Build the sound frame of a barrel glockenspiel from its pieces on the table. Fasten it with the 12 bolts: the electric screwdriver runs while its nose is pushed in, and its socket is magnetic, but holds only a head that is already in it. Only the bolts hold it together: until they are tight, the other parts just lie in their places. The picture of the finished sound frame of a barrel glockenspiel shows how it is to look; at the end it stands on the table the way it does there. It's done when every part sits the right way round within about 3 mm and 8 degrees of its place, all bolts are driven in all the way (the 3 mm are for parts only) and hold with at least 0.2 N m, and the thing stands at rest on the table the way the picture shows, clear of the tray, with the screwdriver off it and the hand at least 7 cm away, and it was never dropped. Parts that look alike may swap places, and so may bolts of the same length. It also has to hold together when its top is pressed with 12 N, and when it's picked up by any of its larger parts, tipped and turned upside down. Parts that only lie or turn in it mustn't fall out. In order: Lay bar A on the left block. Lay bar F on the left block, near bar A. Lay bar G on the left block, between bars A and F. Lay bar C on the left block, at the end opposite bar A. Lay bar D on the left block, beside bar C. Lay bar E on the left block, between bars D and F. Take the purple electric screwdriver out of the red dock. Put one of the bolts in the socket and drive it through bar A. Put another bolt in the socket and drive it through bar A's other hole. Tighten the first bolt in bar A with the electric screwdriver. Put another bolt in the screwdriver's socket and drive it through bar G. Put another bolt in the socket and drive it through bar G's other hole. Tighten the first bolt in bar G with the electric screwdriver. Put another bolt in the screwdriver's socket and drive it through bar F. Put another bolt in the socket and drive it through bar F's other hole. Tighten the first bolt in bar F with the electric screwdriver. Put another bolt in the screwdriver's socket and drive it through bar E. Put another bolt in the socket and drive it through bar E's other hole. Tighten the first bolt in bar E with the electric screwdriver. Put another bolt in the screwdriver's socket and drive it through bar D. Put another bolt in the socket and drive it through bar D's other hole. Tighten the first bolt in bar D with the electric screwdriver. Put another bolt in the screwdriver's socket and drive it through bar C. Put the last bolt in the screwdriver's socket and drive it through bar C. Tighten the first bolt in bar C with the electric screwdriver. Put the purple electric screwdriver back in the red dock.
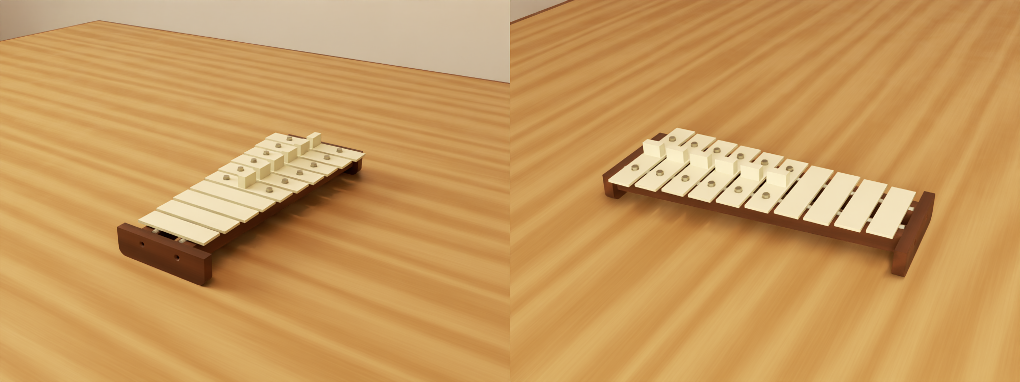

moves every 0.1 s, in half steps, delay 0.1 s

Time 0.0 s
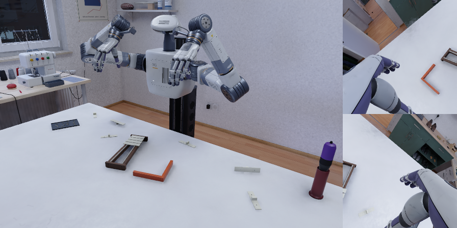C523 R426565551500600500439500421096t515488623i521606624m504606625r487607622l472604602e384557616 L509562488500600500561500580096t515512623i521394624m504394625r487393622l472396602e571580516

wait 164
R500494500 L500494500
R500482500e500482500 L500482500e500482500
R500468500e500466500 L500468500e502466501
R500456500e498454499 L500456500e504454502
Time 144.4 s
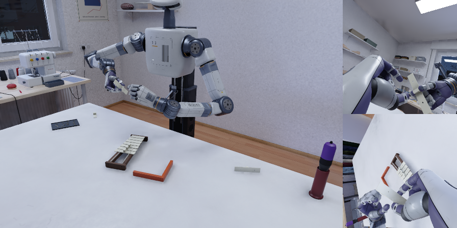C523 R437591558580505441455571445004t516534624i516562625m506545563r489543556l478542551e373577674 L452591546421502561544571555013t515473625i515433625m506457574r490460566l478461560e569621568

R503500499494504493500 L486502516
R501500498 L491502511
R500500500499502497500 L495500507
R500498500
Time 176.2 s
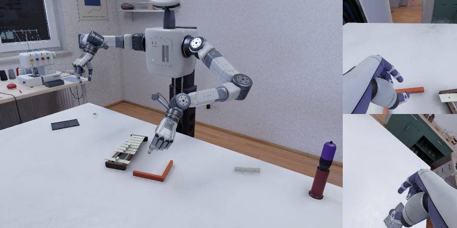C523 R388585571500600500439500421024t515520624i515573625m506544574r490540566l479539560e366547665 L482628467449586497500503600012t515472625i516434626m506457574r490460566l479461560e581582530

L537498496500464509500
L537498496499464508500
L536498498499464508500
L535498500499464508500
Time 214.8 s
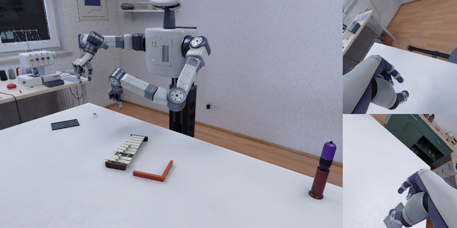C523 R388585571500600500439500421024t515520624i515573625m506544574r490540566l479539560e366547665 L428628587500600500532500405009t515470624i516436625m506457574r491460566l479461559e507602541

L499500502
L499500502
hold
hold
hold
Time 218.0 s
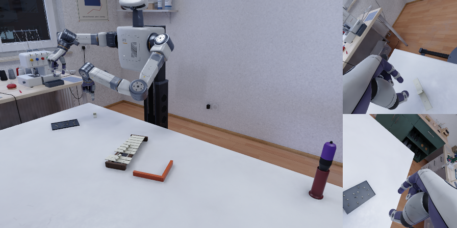C523 R339585608500600500439500421024t515520624i515573625m506544574r490540566l479539560e317547703 L379628626500600500531500405009t515470624i516436625m506457574r491460566l479461559e457602579

hold
hold
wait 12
L500506500t500501500i500499500
L500518500
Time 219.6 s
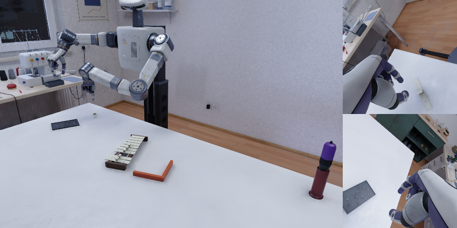C523 R339585608500600500439500421024t515520624i515573625m506544574r490540566l479539560e317547703 L379628626500600500531500405009t515470624i516436625m506457574r491460566l479461559e457602579

L498532499t500503500i499497500
L497544501
L499546502
L500538500t500501500
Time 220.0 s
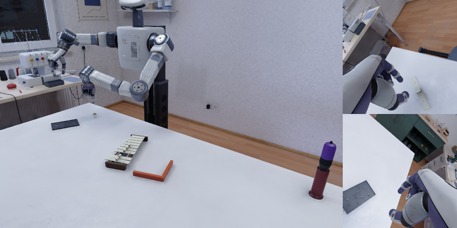C523 R339585608500600500439500421024t515520624i515573625m506544574r490540566l479539560e317547703 L378635626500600500531500405013t515473624i515434625m506456574r491460566l479461559e459605581

L501530498i500499500
L500518500
L500508500
hold
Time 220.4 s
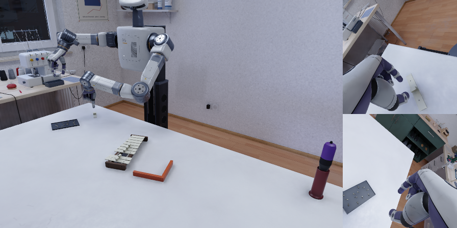C523 R339585608500600500439500421024t515520624i515573625m506544574r490540566l479539560e317547703 L378641626500600500531500405014t515473624i515433625m506456574r491460566l479461559e460606582

L500502500
hold
L500500500
hold
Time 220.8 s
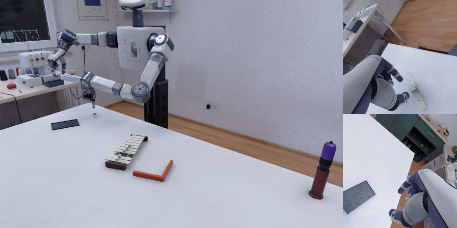C523 R339585608500600500439500421024t515520624i515573625m506544574r490540566l479539560e317547703 L378641626500600500531500405014t515473624i515433625m506456574r491460566l479461559e460606582

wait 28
L500502500
L500510500
L501520503
L501530503
L502536501501502498500
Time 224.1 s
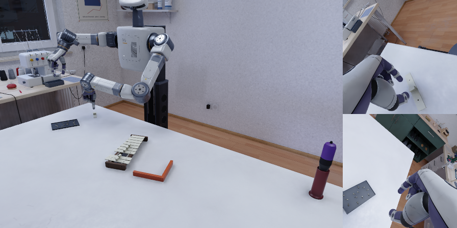C523 R339585608500600500439500421024t515520624i515573625m506544574r490540566l479539560e317547703 L378644626500600500531500405014t515473624i515433625m506456574r491460566l479461559e461607583

L500536500
L500532500500500500500
L500526500
L502518501
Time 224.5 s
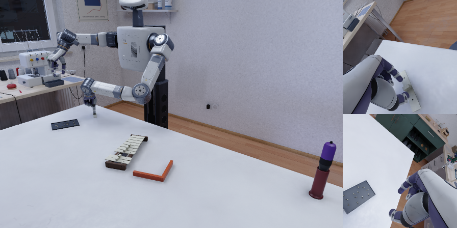C523 R339585608500600500439500421024t515520624i515573625m506544574r490540566l479539560e317547703 L378651626501600500530500405014t515473624i515433625m506456574r491460566l479461559e461609584

L499512502
L498508499
L498504499
L500502500
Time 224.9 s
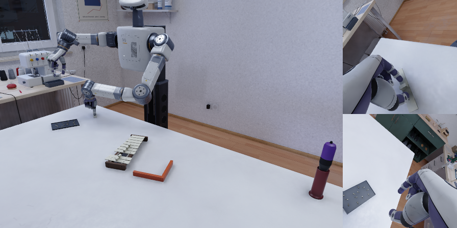C523 R339585608500600500439500421024t515520624i515573625m506544574r490540566l479539560e317547703 L378654626501600500530500405014t515473624i515433625m506456574r491460566l479461559e461609585

Lt500497500i500504500
Lt500496500i500505500
Lt500496500i500505500
Lt500496500i500506500
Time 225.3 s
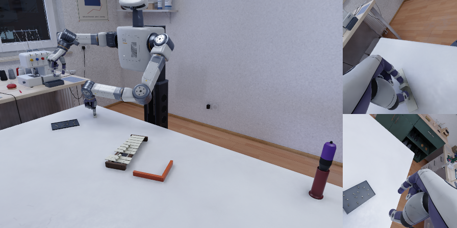C523 R339585608500600500439500421024t515520624i515573625m506544574r490540566l479539560e317547703 L378654626500600500530500405008t515470624i515437626m506456574r491460566l479461559e461609585

Lt500497500i500506500
Lt500497500i501506500
Lt500496500i501506500
Li501506500
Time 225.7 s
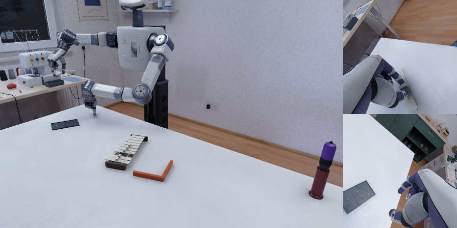C523 R339585608500600500439500421024t515520624i515573625m506544574r490540566l479539560e317547703 L378654626500600500530500405002t515466624i516442626m506456574r491460566l479461559e461609585

Lt500496500i500501499
Lt500496500
Lt500499499i501506498
Lt501496498i502512497m501500498r500500499l500500499
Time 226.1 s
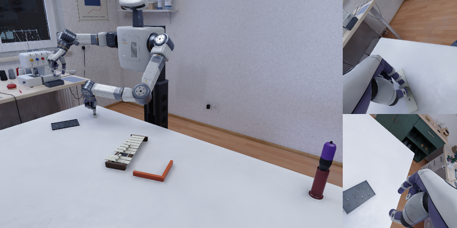C523 R339585608500600500439500421024t515520624i515573625m506544574r490540566l479539560e317547703 L378654626500600500530500405000t515463624i516443626m506456574r491460566l479461559e461609585

Lt501495498i502513497m501500497r500500497l501500497
Lt500493498i501510497m500500497
Li501507498m500500497r500500497
Lm500500497r499500497l500500498
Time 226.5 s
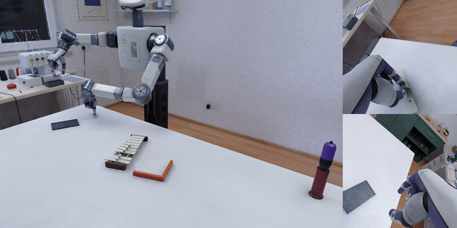C523 R339585608500600500439500421024t515520624i515573625m506544574r490540566l479539560e317547703 L378654626500600500530500405000t515465624i516447626m506456571r491460563l479461556e461609585

Lm500500497l500500498
Lt501492498m500500497r500500497l500500498
Lm500500497l500499498
Lm500500497r500499498
